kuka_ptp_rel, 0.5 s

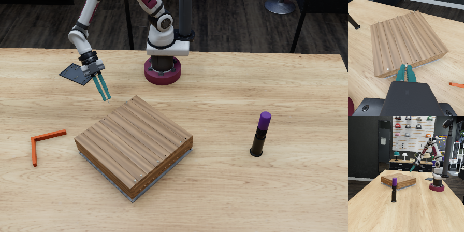R joints 56 26 119 38 63 -137, 315 -186 151, 52 40 -76, 45 -88 -16, 6. Camera 1241 123 1080, -67 -4 -74, -5 100 -1

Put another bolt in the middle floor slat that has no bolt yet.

PTP_REL {A1 -4.54, A2 5.51, A3 -3.67, A4 0.66, A5 -2.14, A6 -9.91}
GRIP(0.0)
